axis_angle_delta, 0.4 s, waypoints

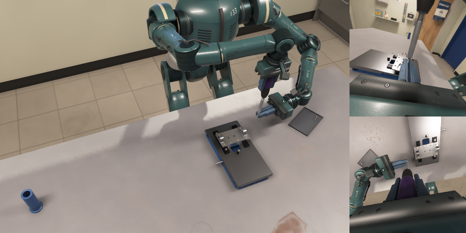R 431 56 289, -7 0 -100, 2 -100 0, 34. L 433 63 130, 4 -99 -10, -100 -4 0, 3. Base. Camera 1119 -560 1091, -62 23 -75, 35 94 0

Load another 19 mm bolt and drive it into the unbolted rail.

right position: 0.0 -0.1 -0.7; rotation: -0.09 -0.87 -0.48 0.2; gripper: 0.0
left position: 0.0 0.0 0.1; gripper: 0.0
base: 0.0 0.0 0.0
